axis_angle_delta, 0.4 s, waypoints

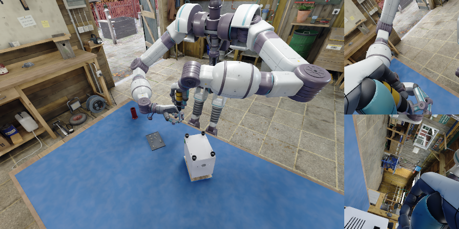R 510 68 198, 31 93 -20, -93 33 13, 0, tips 25 50 133, 28 67 135, 9 54 84. L 504 64 327, 1 -1 -100, 34 94 0, 27, tips 22 -32 153, 33 -79 154, 9 -81 154. Base. Camera 1087 481 843, -60 -49 -64, -60 80 -5

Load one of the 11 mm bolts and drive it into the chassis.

right position: 0.0 0.0 0.1; gripper: 0.1; thumb: 0.0 0.2 -0.1; index: 0.0 -0.3 -0.2; middle: 0.0 0.0 0.0
left position: 0.0 0.0 0.2; gripper: 1.2; thumb: 0.2 -3.2 -1.1; index: -0.2 1.5 -0.5; middle: -0.1 1.7 -0.7
base: 0.0 0.0 0.0
